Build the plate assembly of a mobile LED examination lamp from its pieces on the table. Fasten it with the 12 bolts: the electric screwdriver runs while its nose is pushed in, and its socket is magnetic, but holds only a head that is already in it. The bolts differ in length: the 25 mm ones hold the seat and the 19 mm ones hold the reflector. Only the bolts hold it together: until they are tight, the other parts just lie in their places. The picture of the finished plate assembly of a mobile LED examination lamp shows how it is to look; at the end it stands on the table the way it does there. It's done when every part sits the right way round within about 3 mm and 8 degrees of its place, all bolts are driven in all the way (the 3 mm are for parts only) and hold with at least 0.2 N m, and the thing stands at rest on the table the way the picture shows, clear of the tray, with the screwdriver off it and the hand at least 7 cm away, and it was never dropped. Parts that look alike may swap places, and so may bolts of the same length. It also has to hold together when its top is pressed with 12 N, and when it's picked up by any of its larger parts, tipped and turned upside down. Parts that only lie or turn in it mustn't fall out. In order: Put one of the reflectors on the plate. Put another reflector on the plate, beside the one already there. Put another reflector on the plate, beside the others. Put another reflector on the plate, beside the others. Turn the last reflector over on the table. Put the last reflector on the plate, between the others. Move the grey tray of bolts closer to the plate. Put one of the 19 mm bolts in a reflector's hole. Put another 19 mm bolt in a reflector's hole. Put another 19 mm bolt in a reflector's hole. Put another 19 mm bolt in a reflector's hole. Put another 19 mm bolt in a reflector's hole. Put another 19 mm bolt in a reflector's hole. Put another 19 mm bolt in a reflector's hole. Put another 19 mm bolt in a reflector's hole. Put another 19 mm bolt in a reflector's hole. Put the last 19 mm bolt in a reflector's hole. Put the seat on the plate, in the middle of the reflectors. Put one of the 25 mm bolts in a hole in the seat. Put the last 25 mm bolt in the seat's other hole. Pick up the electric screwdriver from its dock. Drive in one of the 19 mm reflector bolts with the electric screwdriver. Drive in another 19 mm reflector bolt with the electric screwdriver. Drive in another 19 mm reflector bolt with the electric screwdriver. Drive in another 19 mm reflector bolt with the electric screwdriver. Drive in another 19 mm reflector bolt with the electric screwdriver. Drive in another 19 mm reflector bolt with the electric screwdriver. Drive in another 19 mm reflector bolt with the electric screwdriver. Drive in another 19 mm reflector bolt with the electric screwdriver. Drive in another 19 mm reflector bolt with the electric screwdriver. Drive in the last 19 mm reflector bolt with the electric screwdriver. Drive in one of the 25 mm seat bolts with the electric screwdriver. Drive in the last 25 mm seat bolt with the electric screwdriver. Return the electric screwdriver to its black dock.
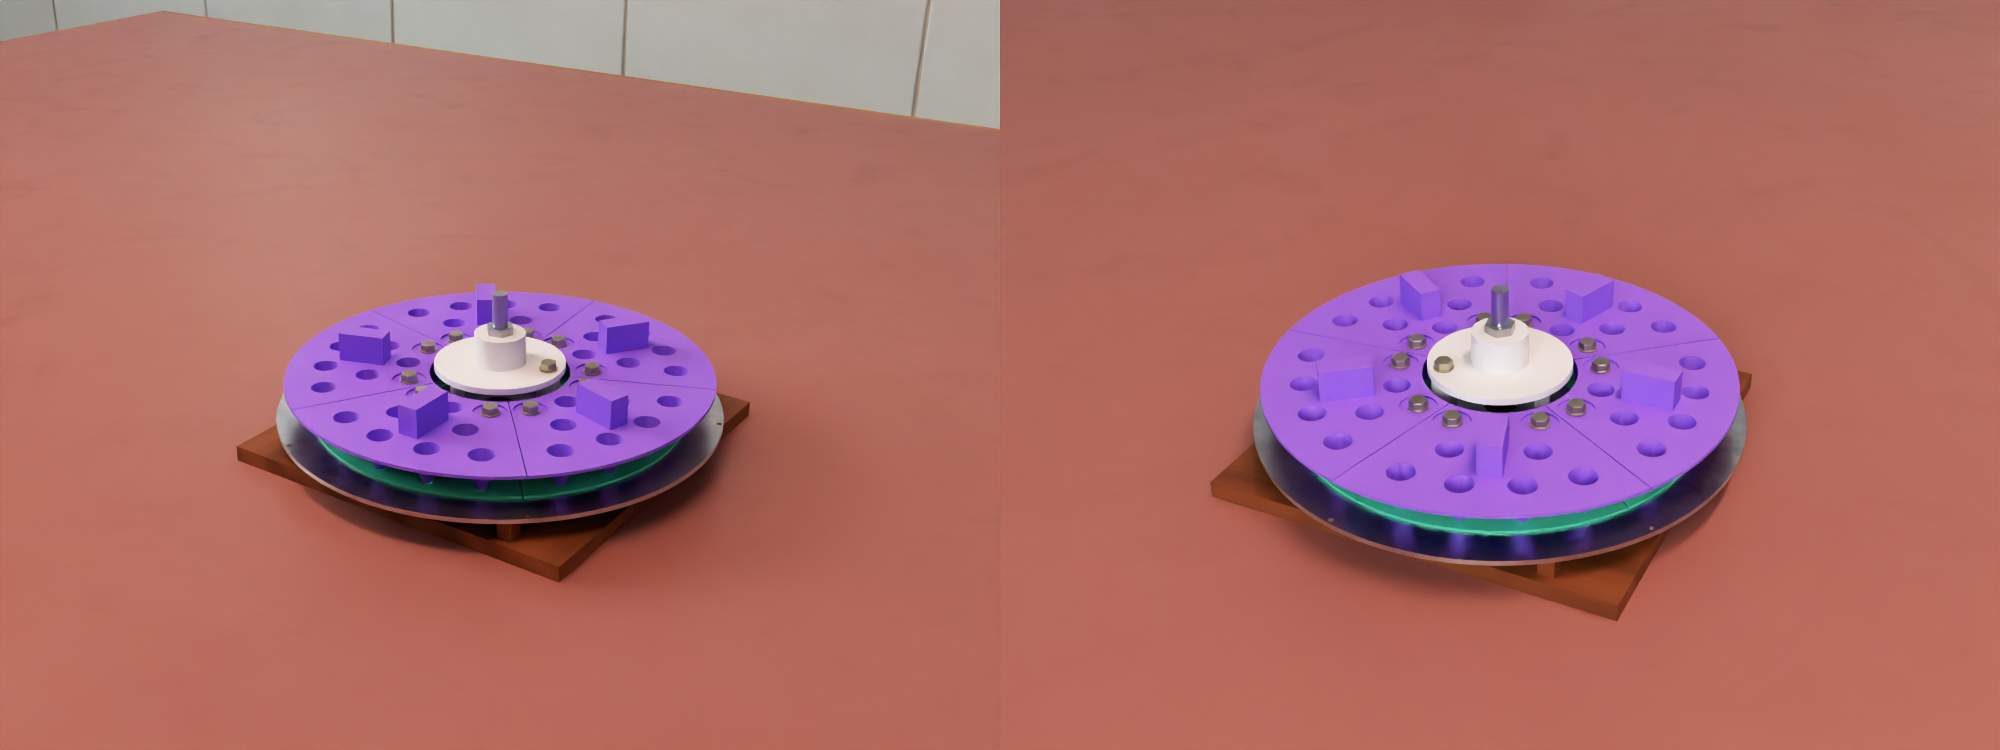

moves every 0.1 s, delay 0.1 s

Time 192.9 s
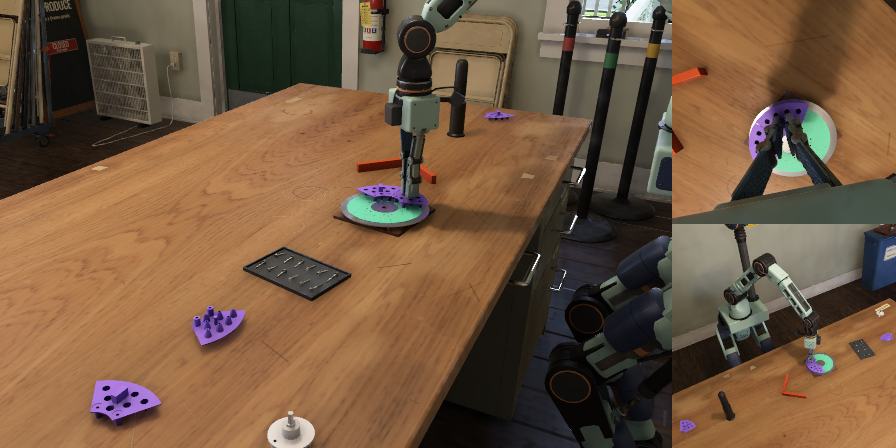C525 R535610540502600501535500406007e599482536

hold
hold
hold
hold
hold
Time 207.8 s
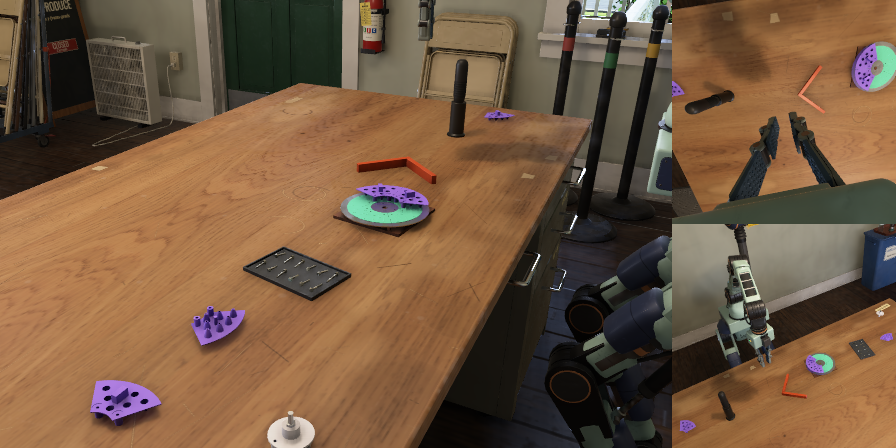C525 R550548623502600500463501407021e615475565

R521502549500515500500
R522501548500515500500
R525500546501515500500
R527500545501515500500
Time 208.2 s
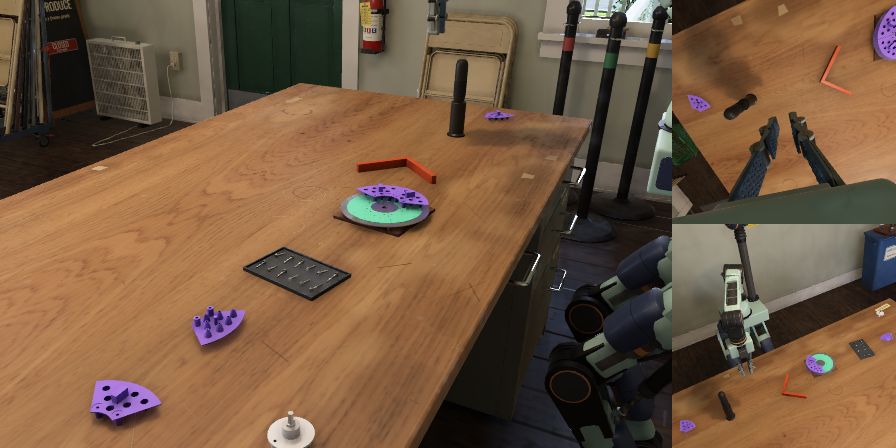C525 R560548643502600500443501418021e616481577

R527503543501515500500
R527507542501515500500
R528513539501514501500
R530519538500514501500
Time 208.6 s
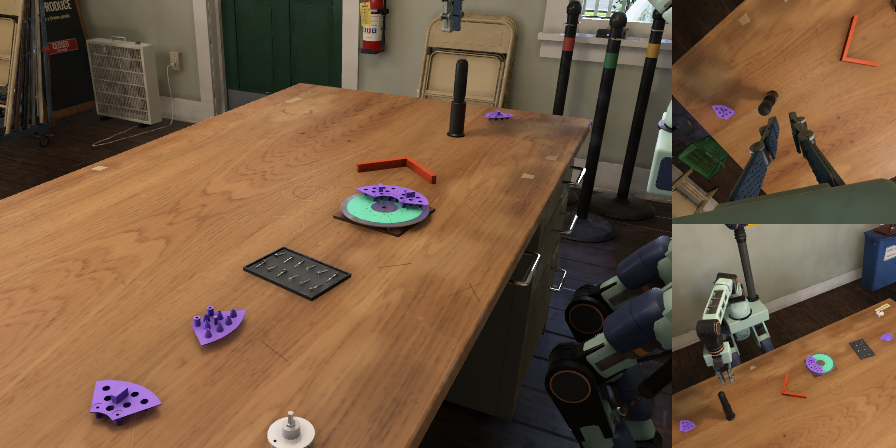C525 R572551662501600500426501433021e618488588

R531525535500514500500e505515519
R530529532501513500500
R529531528501512500500
R530532528501512500500
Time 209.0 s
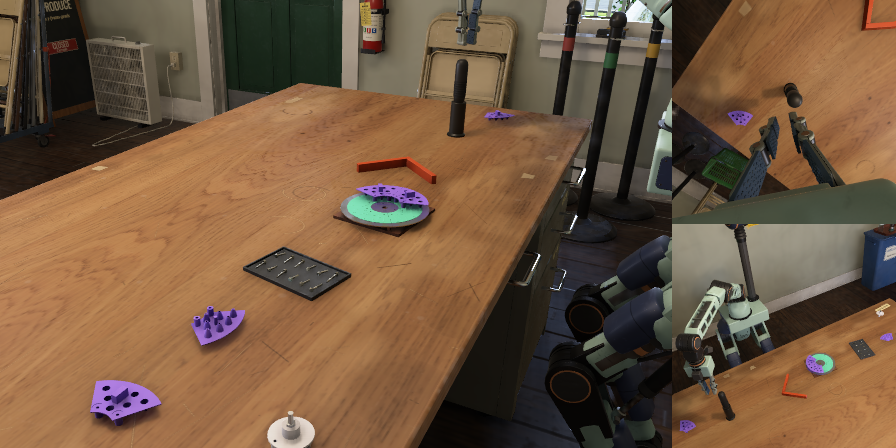C525 R586563676501600499414501449021e621494596

R528535527501512500500
R528536525501511500500
R528537523500510500500
R529539522500510500500
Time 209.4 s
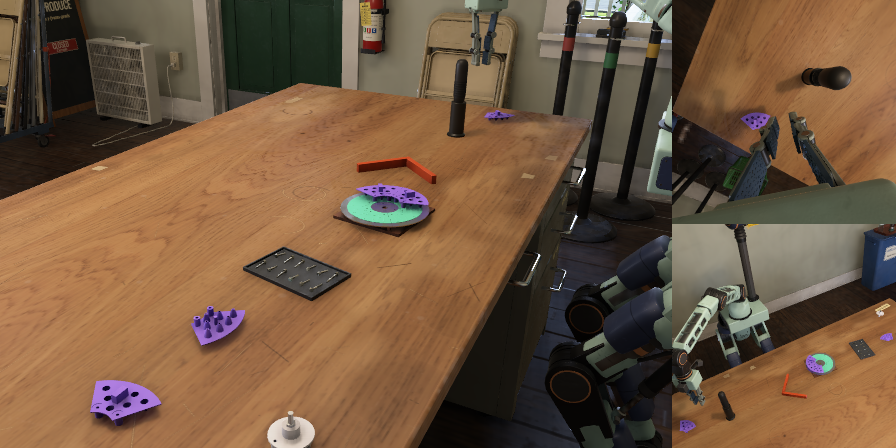C525 R598579687501600499406501465021e625502604

R528539521501510500500
R528539521501510500500
R525534518501509500500
R522530514501508500500
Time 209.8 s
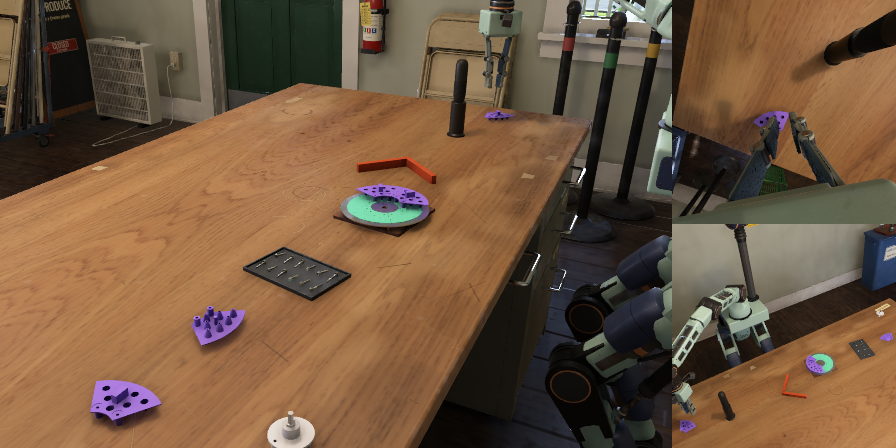C525 R611598696501600499402501480021e630512612

R515520509501506500500
R509514506500503500500
hold
R501502501
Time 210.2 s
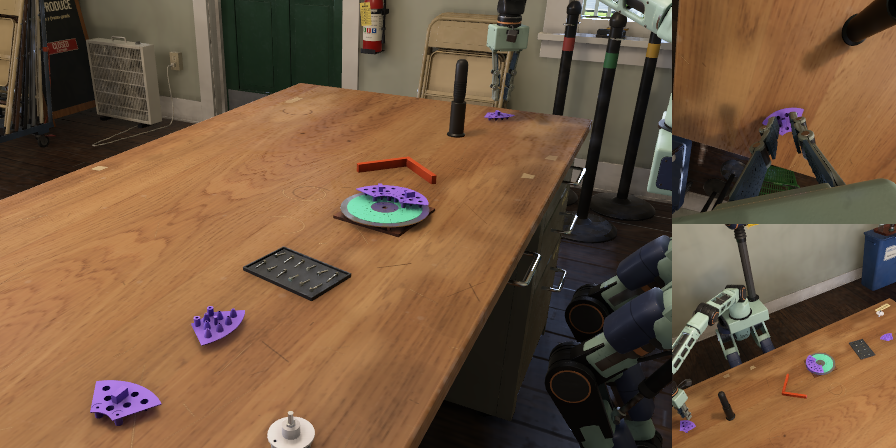C525 R615603698501600499401501485021e632517614

hold
hold
hold
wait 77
R500501501
